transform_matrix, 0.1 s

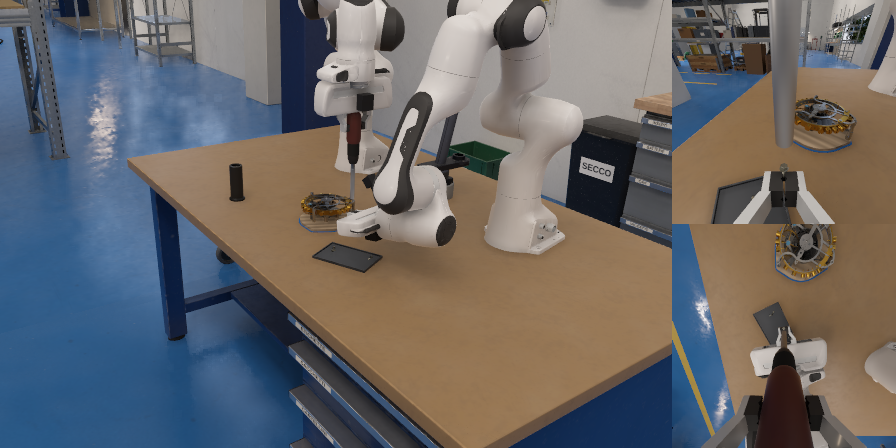R 459 177 327, 0 0 -100, -100 0 0, 35. L 457 191 102, 17 -97 -18, -98 -17 0, 2. Camera 1313 1358 713, -52 -76 -40, -83 56 2
right matrix: 0.001 -1.000 0.001 0.459 -1.000 -0.001 0.000 0.177 0.000 -0.001 -1.000 0.327; gripper: 0.035
left matrix: 0.030 -0.985 0.170 0.457 -0.177 -0.173 -0.969 0.191 0.984 -0.001 -0.180 0.102; gripper: 0.002

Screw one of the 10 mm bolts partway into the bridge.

right matrix: 0.001 -1.000 0.000 0.459 -1.000 -0.001 0.001 0.178 -0.001 0.000 -1.000 0.328; gripper: 0.025
left matrix: 0.027 -0.985 0.171 0.457 -0.174 -0.173 -0.969 0.191 0.984 -0.003 -0.176 0.103; gripper: 0.000
